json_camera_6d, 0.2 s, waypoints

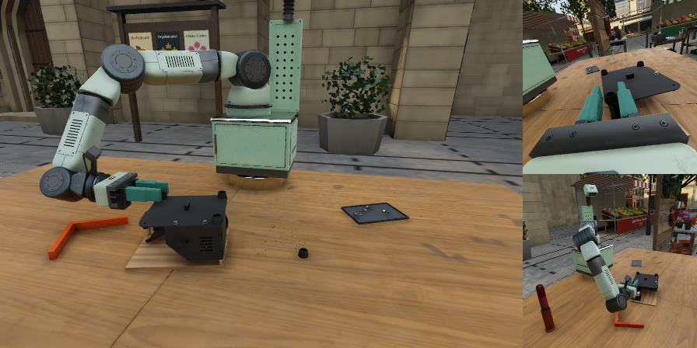R -231 40 633, 100 6 -7, -8 33 -94, 30. Camera 353, 0 -95 -32
{"arm": {"position": [-0.231, 0.040, 0.633], "rotation": [0.036, -0.944, -0.329, -0.084, 0.325, -0.942], "gripper": 0.030}}

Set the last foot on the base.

{"arm": {"position": [-0.232, 0.029, 0.629], "rotation": [0.036, -0.944, -0.329, -0.084, 0.325, -0.942], "gripper": 0.036}}
